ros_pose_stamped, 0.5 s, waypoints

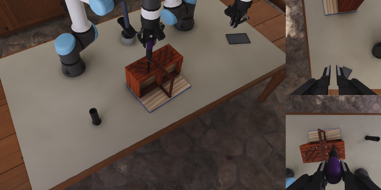R 444 -105 391, 0 0 -100, 0 -100 0, 34. L 477 392 322, 0 1 -100, -100 0 0, 14. Camera 1093 -509 1119, -48 27 -83, 49 87 0
right_pose: {position: {x: 0.4439, y: -0.1050, z: 0.3914}, orientation: {x: 1.000, y: 0.001, z: -0.001, w: 0.001}}
right_gripper: {position: 0.0344}
left_pose: {position: {x: 0.4767, y: 0.3917, z: 0.3224}, orientation: {x: -0.706, y: 0.708, z: 0.003, w: 0.001}}
left_gripper: {position: 0.0140}

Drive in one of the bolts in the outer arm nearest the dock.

right_pose: {position: {x: 0.4439, y: -0.1050, z: 0.3864}, orientation: {x: 1.000, y: 0.001, z: -0.002, w: 0.001}}
right_gripper: {position: 0.0246}
left_pose: {position: {x: 0.4767, y: 0.3915, z: 0.3223}, orientation: {x: -0.706, y: 0.708, z: 0.004, w: 0.001}}
